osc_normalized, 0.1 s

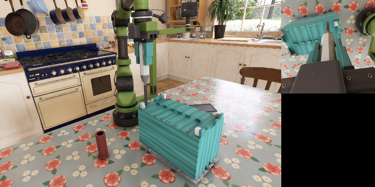R 260 -68 381, 1 0 -100, -100 -9 -1, 32. Camera 718 -415 500, -75 53 -39, 59 80 -5

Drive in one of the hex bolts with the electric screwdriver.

[-0.002, -0.002, -0.007, 0.000, 0.000, 0.000, 0.99]
